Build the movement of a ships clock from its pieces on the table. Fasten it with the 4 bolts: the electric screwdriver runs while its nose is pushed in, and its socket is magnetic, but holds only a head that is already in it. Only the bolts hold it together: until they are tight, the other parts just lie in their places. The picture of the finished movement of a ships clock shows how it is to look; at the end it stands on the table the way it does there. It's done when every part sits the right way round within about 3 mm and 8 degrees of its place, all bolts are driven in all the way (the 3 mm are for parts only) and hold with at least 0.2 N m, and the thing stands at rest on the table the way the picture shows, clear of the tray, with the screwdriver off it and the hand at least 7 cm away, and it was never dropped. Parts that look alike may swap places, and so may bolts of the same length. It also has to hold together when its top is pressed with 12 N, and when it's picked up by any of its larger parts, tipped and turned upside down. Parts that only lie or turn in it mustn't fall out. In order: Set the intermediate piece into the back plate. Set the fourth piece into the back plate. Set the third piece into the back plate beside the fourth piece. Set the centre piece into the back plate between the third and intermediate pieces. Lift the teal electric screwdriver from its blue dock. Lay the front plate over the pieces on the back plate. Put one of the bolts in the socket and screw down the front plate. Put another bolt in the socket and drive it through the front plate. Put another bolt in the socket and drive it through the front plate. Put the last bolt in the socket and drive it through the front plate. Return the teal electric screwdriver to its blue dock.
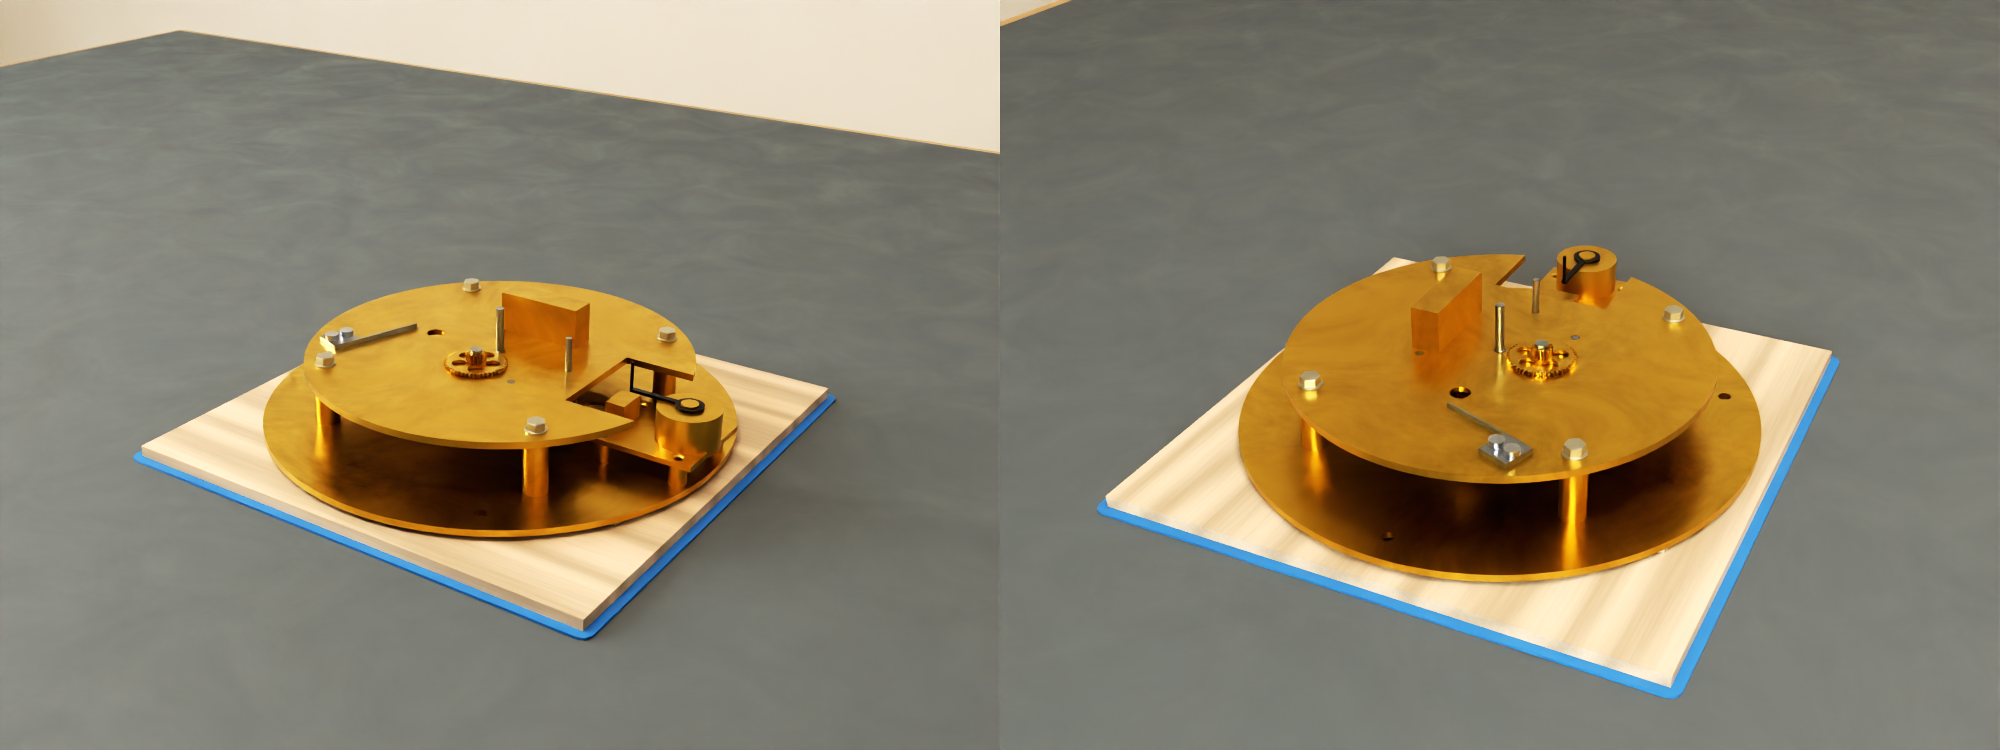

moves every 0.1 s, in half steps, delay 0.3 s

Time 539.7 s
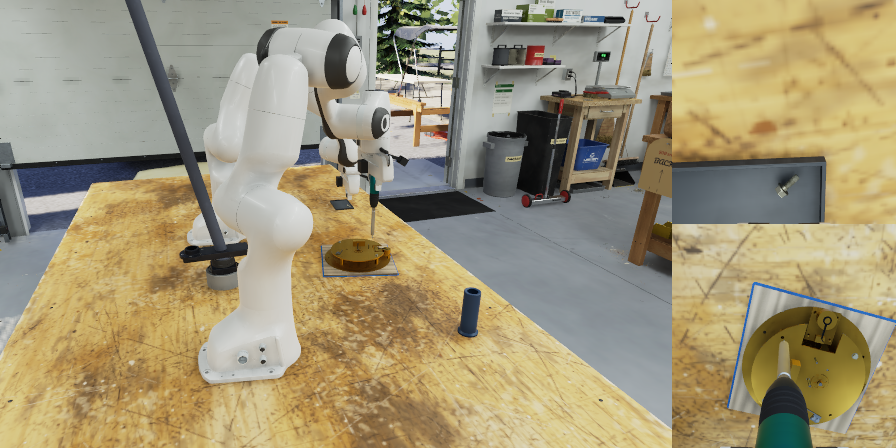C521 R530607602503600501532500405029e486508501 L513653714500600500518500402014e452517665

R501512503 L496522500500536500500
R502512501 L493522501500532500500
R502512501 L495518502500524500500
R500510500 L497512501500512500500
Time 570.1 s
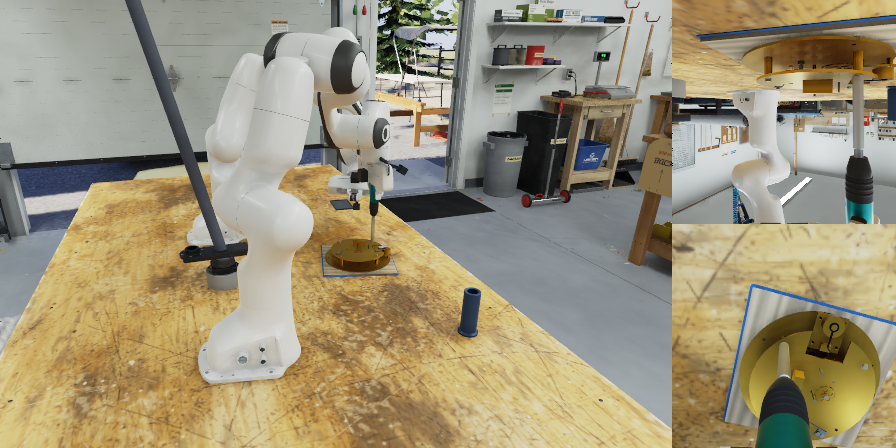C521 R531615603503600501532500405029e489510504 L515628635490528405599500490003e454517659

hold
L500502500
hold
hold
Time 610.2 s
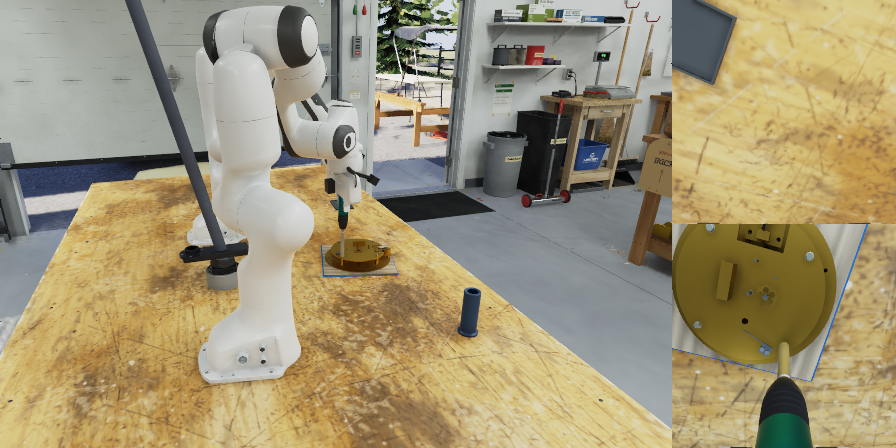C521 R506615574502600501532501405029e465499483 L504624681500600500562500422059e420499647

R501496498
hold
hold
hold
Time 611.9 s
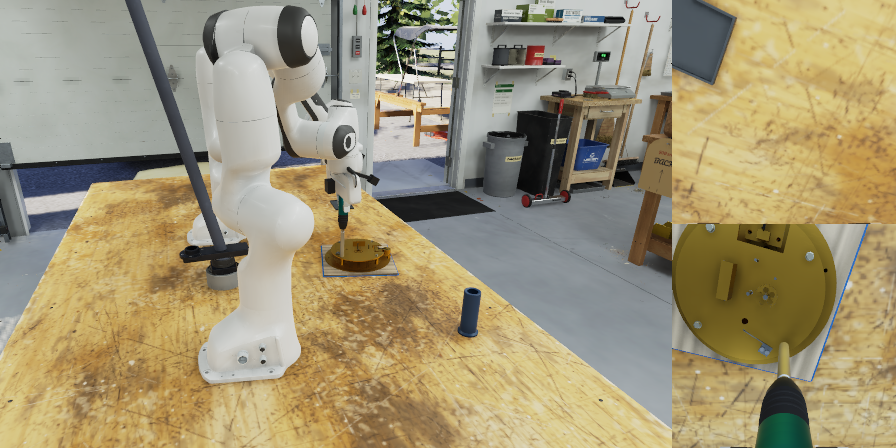C521 R506615574502600501532501405029e465499483 L504624681500600500562500422059e420499647

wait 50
R501504498
R500500500
R500490500
R498478499
R500458496
R506440489
R518434478
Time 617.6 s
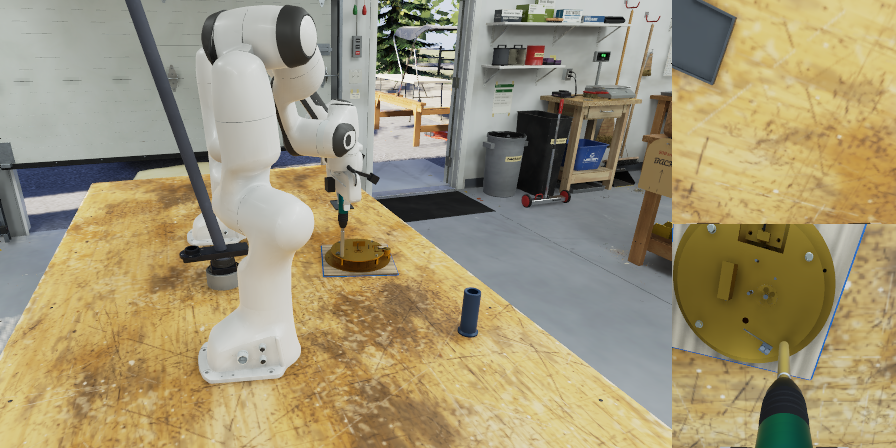C521 R506613574502600501532501405029e464499482 L504624681500600500562500422059e420499647

R532436465
R544446451
R553458442
R562464433
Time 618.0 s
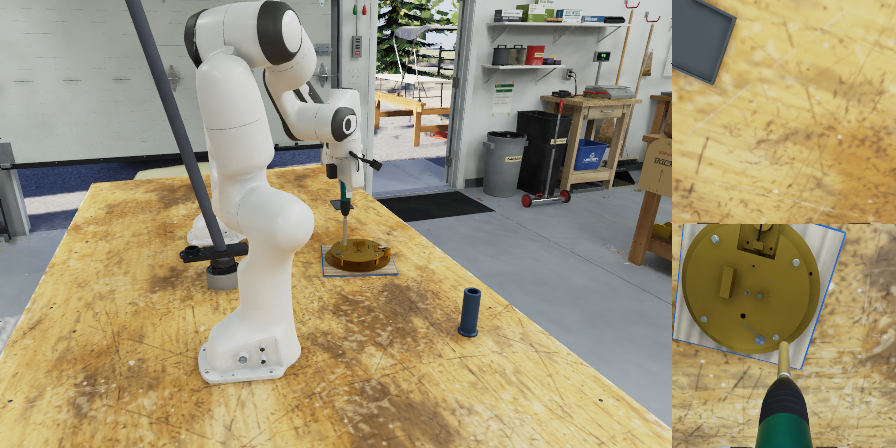C521 R509600569503600502532501405029e457498474 L504624681500600500562500422059e420499647

R566466431
R568468432
R568474432
R567482429
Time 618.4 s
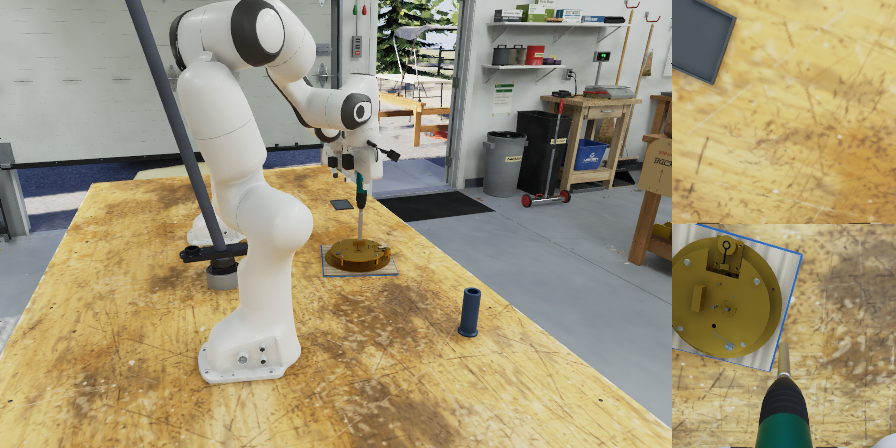C521 R522592556503600502532501405029e452499466 L504624681500600500562500422059e420499647

R566492426
R568496423
R569498421
R569496421
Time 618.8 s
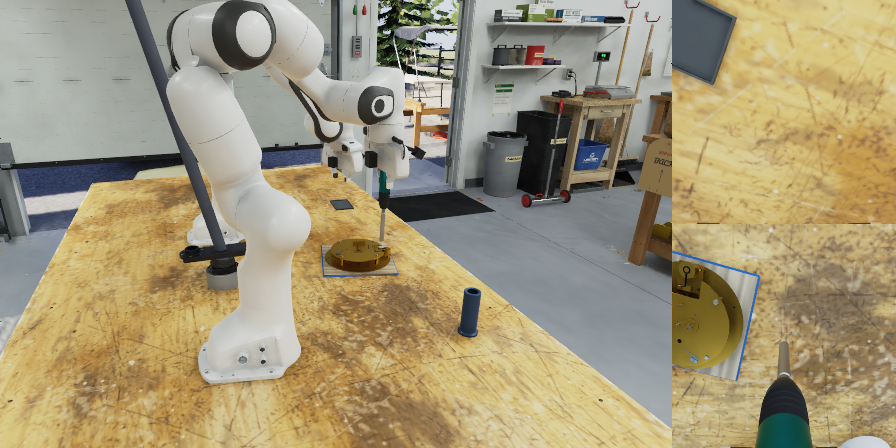C521 R536588541503600502532501405029e450499463 L504624681500600500562500422059e420499647

R566498422
R566498422
R568500423
R571500424
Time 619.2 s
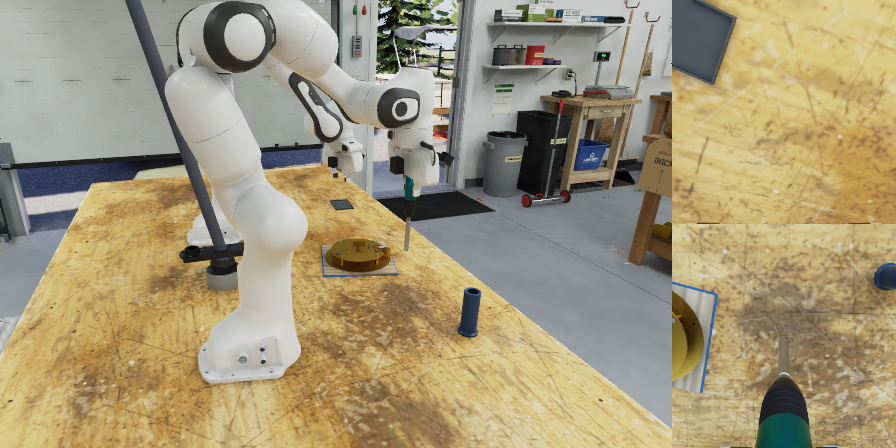C521 R550587524503600502532501405029e452499463 L504624681500600500562500422059e420499647

R572500427
R570504426
R566508426
R556512437
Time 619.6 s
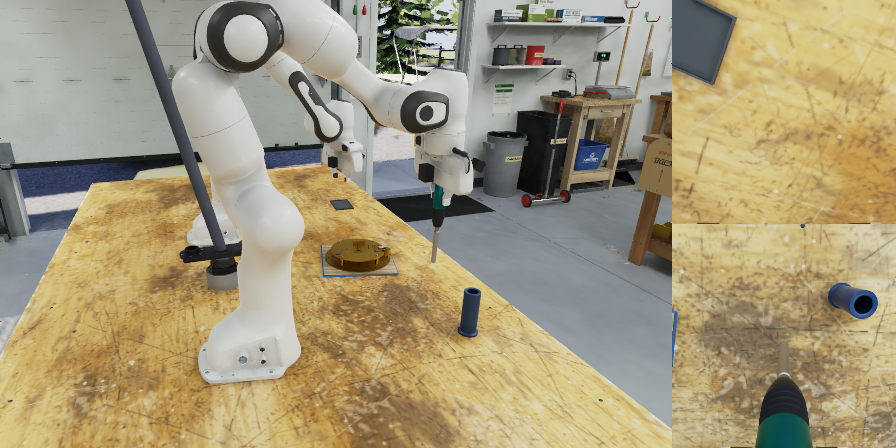C521 R565588507503600502532501405029e459498464 L504624681500600500562500422059e420499647

R548510448
R534508466
R523506478
R512502490
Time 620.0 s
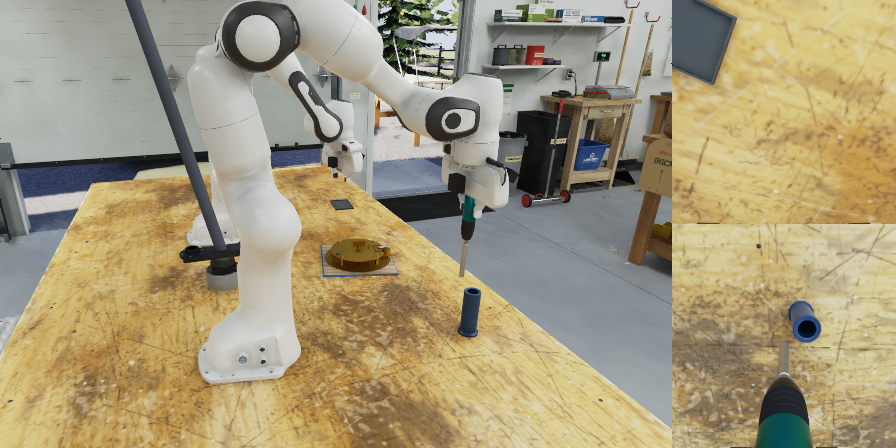C521 R577590494503600502532501405029e467498466 L504624681500600500562500422059e420499647

hold
hold
hold
hold
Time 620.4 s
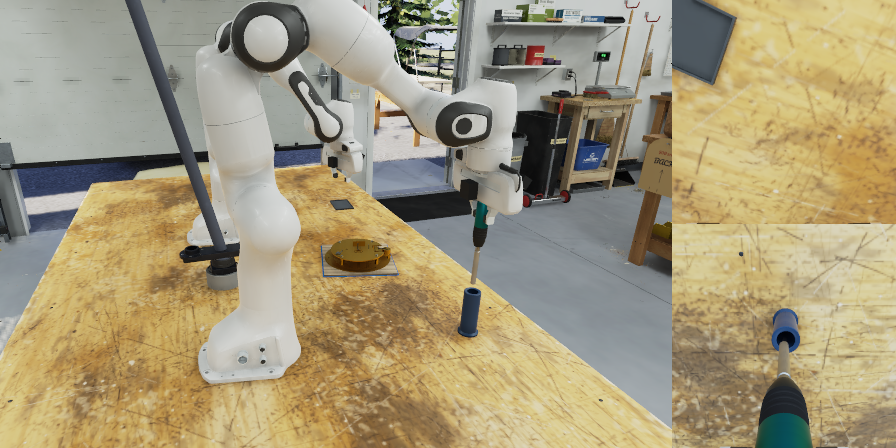C521 R581591490503600501532500405029e469498467 L504624681500600500562500422059e420499647

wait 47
R498502499
R497506496
R498514495501500498500
R498522495
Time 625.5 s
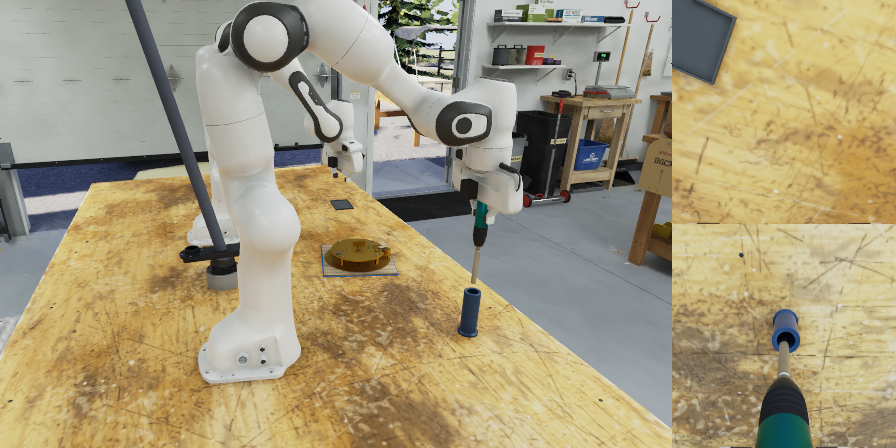C521 R580591490503600501532500405029e469498467 L504624681500600500562500422059e420499647

R497536496501500498500
R499544497
R499550497
R501552498
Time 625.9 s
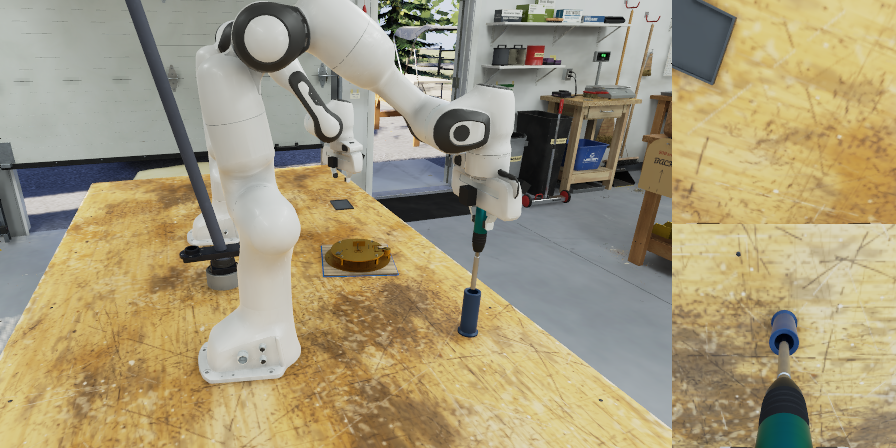C521 R580596490504600502532500405029e470498467 L504624681500600500562500422059e420499647

R503554499
R502554501
R499550502
R496542500
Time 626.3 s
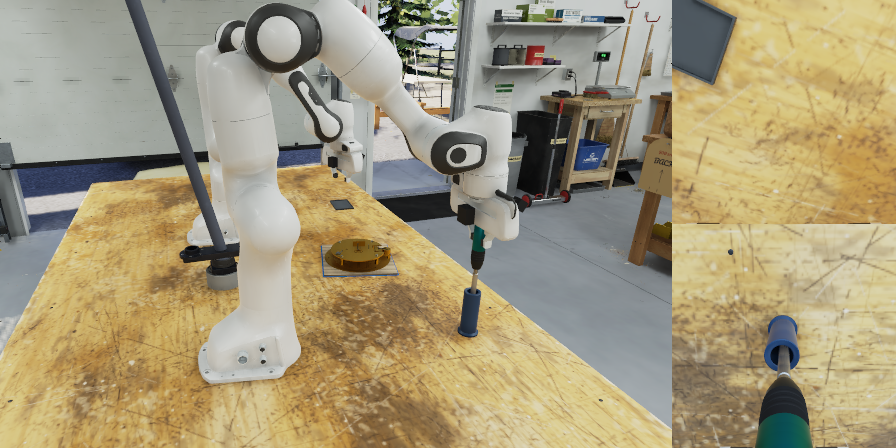C521 R580607489504600502532500405029e476499470 L504624681500600500562500422059e420499647

R496536500
R498530499
R500524500
R502518501
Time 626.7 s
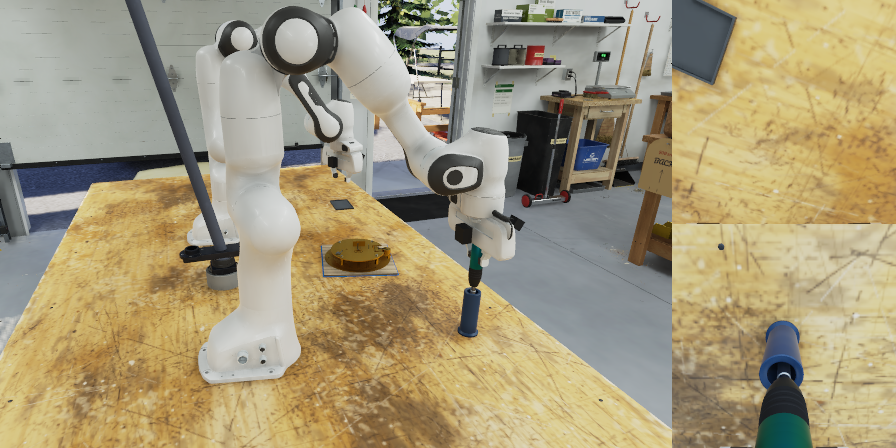C521 R580617489504600502532500405029e482500472 L504624681500600500562500422059e420499647

R500512500
R500508500
R499506497
hold
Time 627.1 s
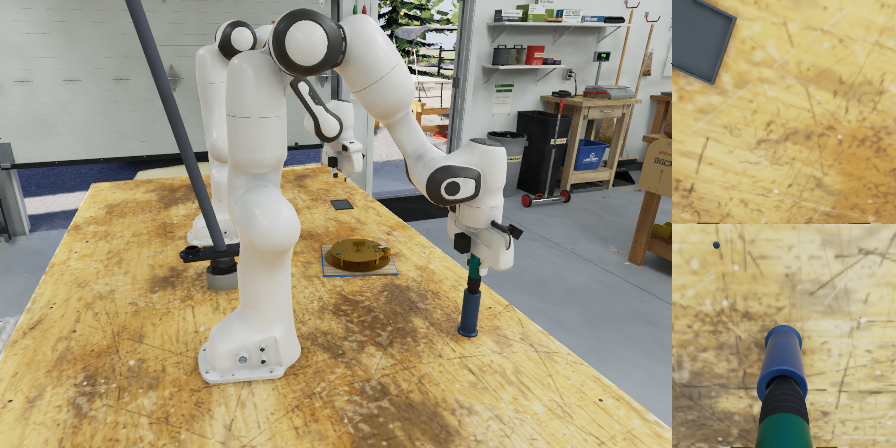C521 R580621489505600502532501405029e485501474 L504624681500600500562500422059e420499647

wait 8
R499502497498500499509
hold
hold
R499502497499500502500
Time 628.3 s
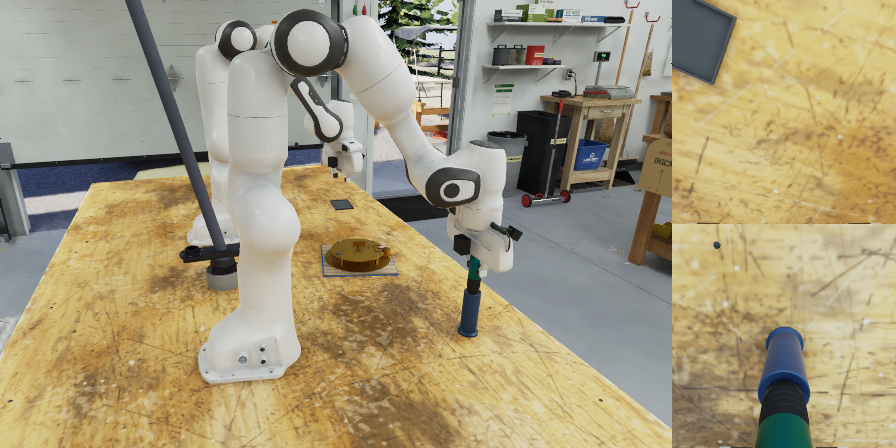C521 R580622490505600503532501405029e485501474 L504624681500600500562500422059e420499647

R499502497499500502514
hold
R500500500500500500493
R500500500
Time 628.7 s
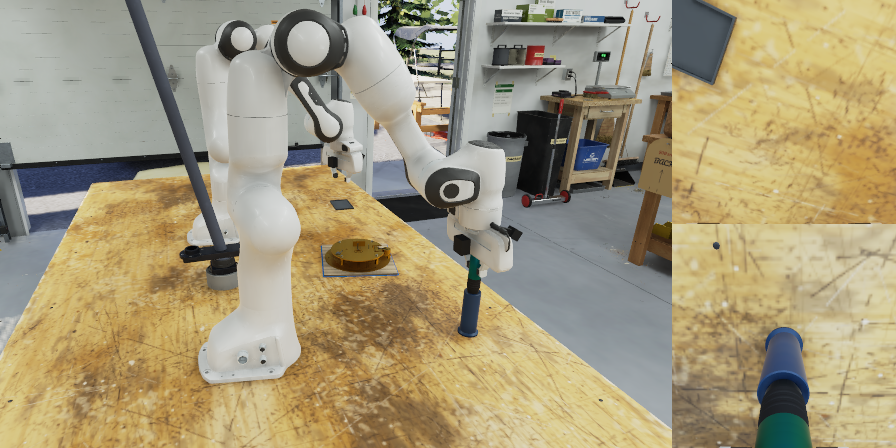C521 R580622489505600503532501405036e485501474 L504624681500600500562500422059e420499647

hold
hold
R500498500
R500494500
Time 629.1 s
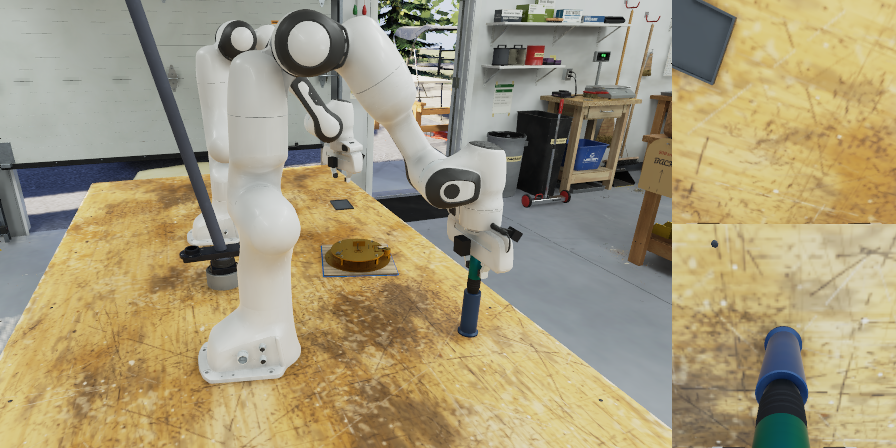C521 R580622489505600502532501405036e486501474 L504624681500600500562500422059e420499647

R500486500
R500474500
R501460498500500500516
R501448498
R501444498
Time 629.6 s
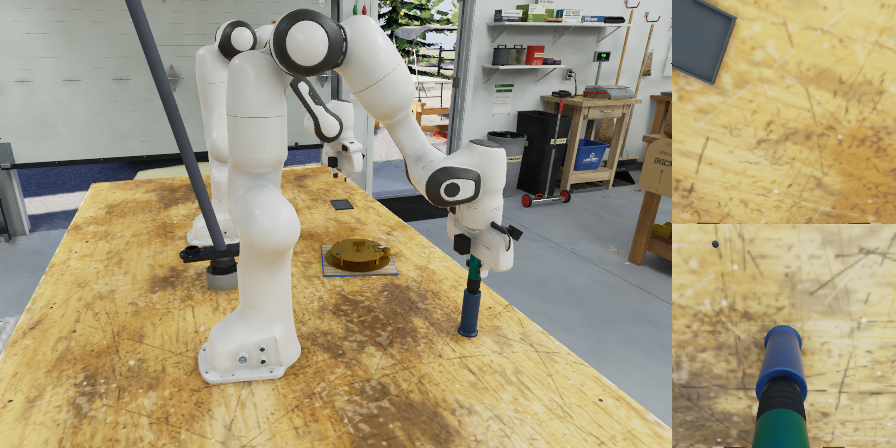C521 R580620489505600502532501405036e483500473 L504624681500600500562500422059e420499647

R500446500
R498456499
R499468502
R500482500
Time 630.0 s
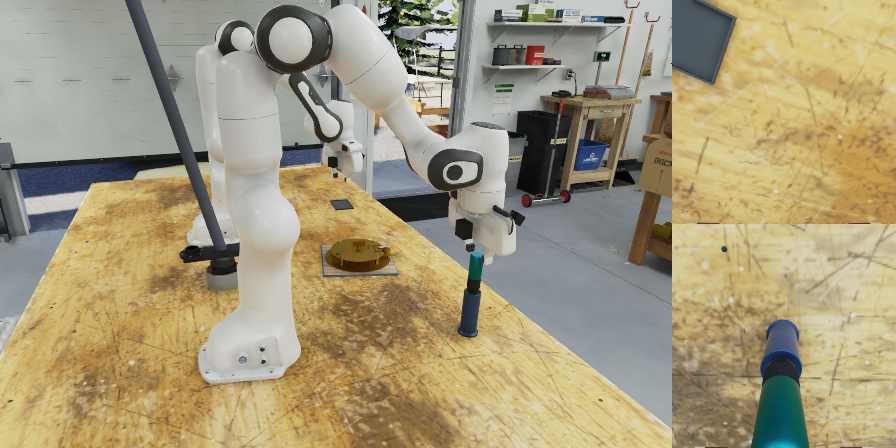C521 R580609489505600502532501405052e476499470 L504624681500600500562500422059e420499647

R500492500
R500498500
hold
hold
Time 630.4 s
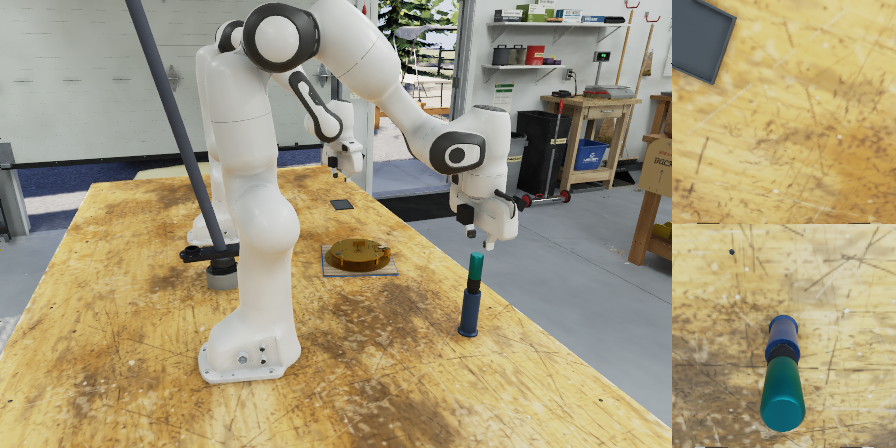C521 R580604489505600502532501405052e473498468 L504624681500600500562500422059e420499647

hold
hold
hold
hold
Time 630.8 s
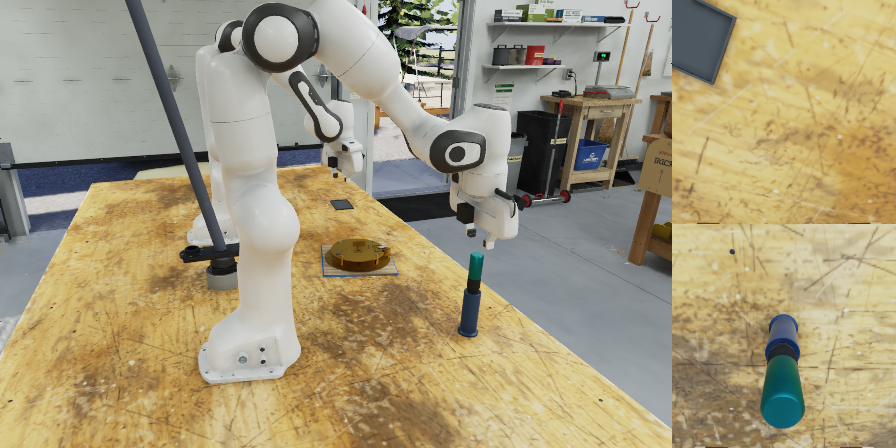C521 R580603489505600502532501405052e473498469 L504624681500600500562500422059e420499647

hold
hold
hold
hold
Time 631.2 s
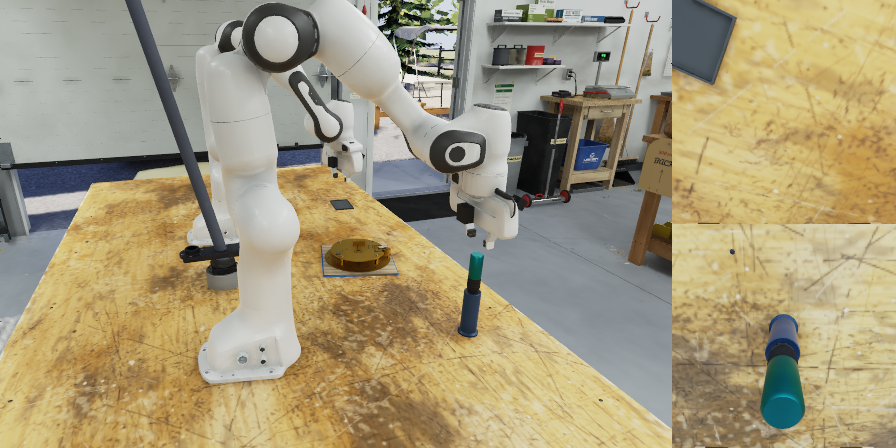C521 R580603489505600502532501405052e473498469 L504624681500600500562500422059e420499647

done
